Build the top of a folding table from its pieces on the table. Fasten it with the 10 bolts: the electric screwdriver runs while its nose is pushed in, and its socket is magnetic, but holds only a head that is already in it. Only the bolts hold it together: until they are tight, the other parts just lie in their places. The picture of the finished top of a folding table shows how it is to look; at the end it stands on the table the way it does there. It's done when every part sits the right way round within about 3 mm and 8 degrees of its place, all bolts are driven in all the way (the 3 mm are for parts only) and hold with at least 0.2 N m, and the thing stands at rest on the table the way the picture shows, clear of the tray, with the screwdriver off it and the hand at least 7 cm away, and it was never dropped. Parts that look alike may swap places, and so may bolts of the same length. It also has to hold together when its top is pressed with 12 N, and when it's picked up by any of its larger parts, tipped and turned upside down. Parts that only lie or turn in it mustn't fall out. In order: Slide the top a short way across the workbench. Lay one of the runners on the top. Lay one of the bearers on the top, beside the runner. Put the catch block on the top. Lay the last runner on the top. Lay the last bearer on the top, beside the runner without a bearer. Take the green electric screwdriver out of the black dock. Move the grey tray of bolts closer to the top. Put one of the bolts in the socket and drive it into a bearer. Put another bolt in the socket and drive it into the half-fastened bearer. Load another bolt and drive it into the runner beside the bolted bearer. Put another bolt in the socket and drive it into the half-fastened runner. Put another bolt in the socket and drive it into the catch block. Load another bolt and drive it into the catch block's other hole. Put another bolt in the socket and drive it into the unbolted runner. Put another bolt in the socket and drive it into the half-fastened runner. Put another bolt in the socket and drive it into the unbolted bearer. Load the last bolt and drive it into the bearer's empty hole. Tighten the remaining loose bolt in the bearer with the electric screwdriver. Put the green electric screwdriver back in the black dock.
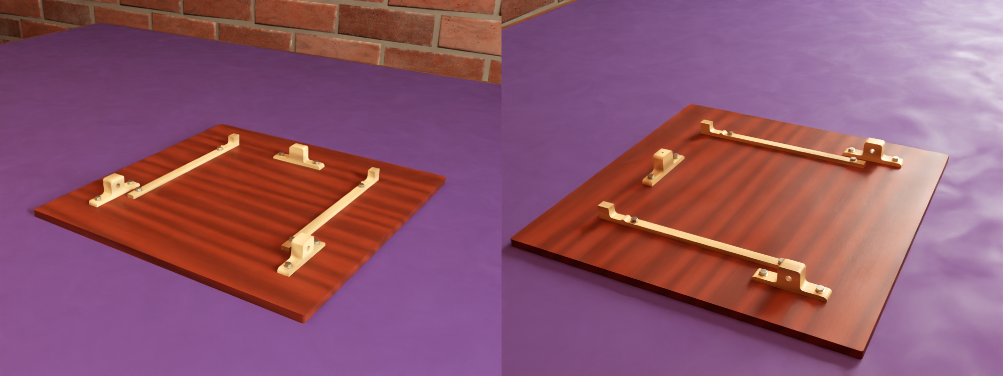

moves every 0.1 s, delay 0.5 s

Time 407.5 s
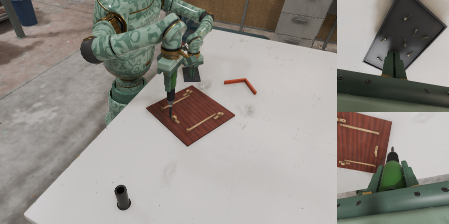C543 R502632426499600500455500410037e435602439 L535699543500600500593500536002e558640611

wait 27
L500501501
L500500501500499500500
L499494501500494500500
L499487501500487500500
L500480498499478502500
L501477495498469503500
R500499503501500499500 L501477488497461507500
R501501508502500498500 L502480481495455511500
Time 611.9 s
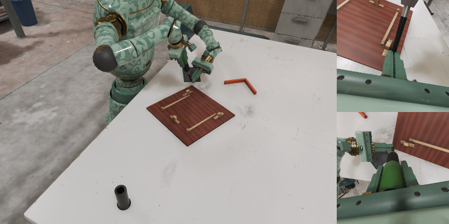C543 R519649498529590533462543418036e444610439 L531687512444553437425500567002e551658618

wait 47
L499500500499500500515
L499500500499500500507
hold
L500499500
L500498501
R499497500 L501497502
R498495499 L503495504499501499500
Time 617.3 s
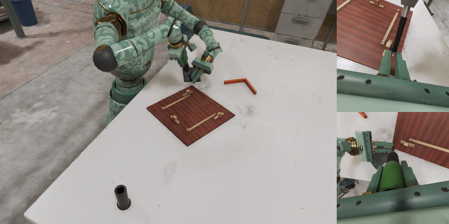C543 R519649498529590533462543418036e444610439 L531687512443553437425500567014e551658618

R497493497 L504493507498503496500
R494491494499500502500 L504493510495507490500
R491491489497500503500 L504494512492513483500
R487493484494500505500 L503496513488519477500
R483496480492500507500 L501498514485524471500
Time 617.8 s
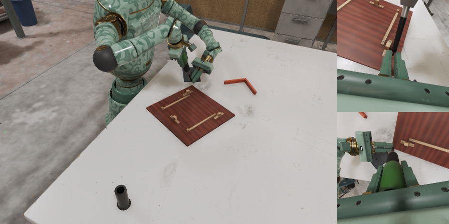C543 R519649498529590533462543418036e444610439 L531686512444553437425500567007e551658618

R481497477491500508500 L500500514483528468500
R479498475490500509500 L500501513483531466500
R479500475489499510500 L499502513484533467500
R479501475489500509500 L499501513484534468500
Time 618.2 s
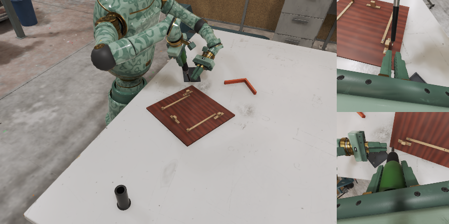C543 R517646495527591532461540417036e442608439 L533684516445556439434515574007e552656621

R480500477490500508500 L499501514485535469500
R483501481492500507500 L499502514486537469500
R487503486494500506500 L499502514487538470500
R492505490495500504500 L500502513488539472500
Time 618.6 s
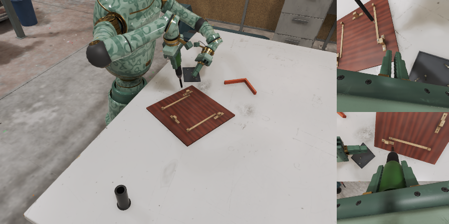C543 R509646486516597519457524413036e439605439 L534684521450567445483555582007e552655623

R495505495 L499501513488541473500
R497503499499500501500 L499501514489542474500e499501498
R498501500 L499501514491542474500
L499501514492543476500
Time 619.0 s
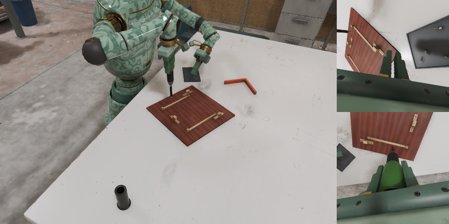C543 R501646476504600505456506411036e436603439 L534685527457577453551563558007e553655624

R500499500 L499501514493544478500
L500501514494545479500
L499501514495545480500e500500496
L499501514496546481500
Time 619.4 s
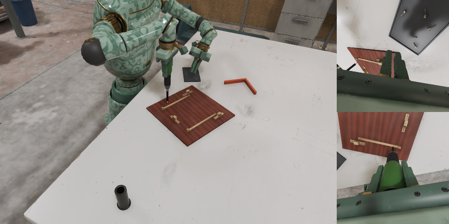C543 R499649473500600501455501411036e436603439 L534686533465586462592539504007e553655624

L499501514497547482500
L500500514499547484500
L499500514500548485500e500499495
L499500514501548486500
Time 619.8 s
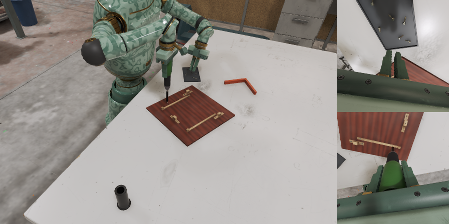C543 R499649473499600501455500410036e436603439 L534686538474592472581505442007e553653624

L499501514502547488500
L500502513503546490500e500500495
L500504512504542492500
L499508510504534493500
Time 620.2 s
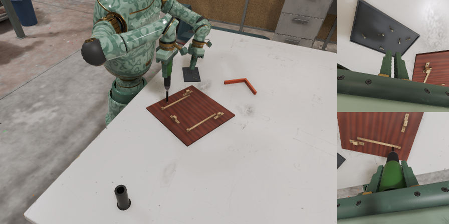C543 R499649473499600501455500410036e436603439 L534687544483597483524487404007e554653623

L500510507503524495500
L500512505502515497500
L500510502501508499500e492512501
L499508501
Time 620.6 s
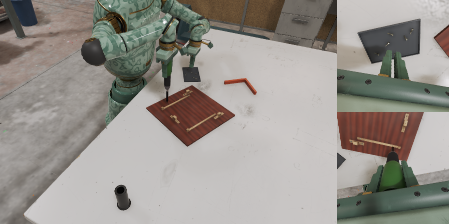C543 R499649473499600501455500410036e436603439 L534687550493600494454491411007e554653621

L499505501
hold
hold
hold
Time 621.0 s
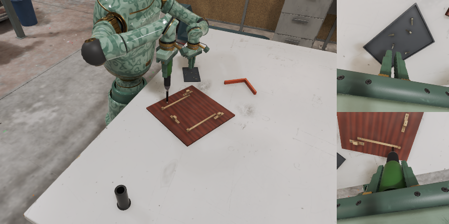C543 R499649473499600501455500410036e436603439 L534691553499600500424499435007e552656621

hold
hold
hold
hold
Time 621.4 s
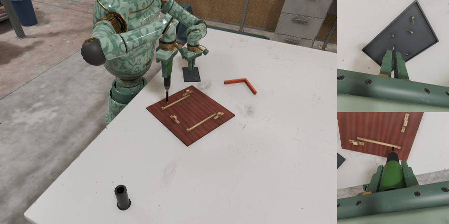C543 R499649473499600501455500410036e436603439 L534694553499600500422500438007e550659621

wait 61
R499501501 L500501500
R499505500 L500503500500501500500
R499508500 L499506500
R499509501 L499509501500502500500
R499507501 L500509501
R500504500 L500508501499501500500
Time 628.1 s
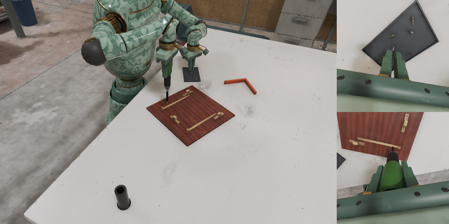C543 R499649473499600501455500410036e436603439 L534694553499600500422500437007e550658621

R500503500 L500505500
L499503501
R499500501 L500501500
L500501500500500499503
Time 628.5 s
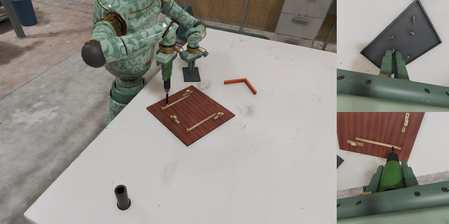C543 R498653473499600501455500410036e436605439 L534697553499600501421500439007e549661622

R500500501 L500500500500500500503
R500501500 L500500501500500500503
L499500501500500500497
hold
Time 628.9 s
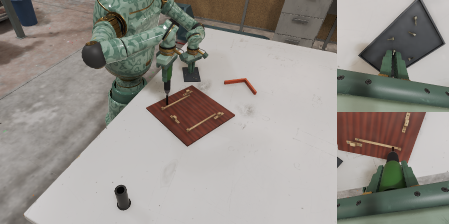C543 R499655473499600501455500410036e436606438 L534699553499600500420499440007e547663622

L499500500
L499500500500500500495
hold
hold
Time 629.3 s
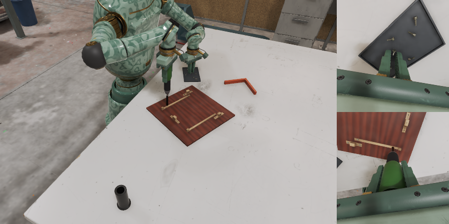C543 R499656473499600501456500410036e436606438 L534699553499600500420499439010e547663622

hold
hold
hold
hold
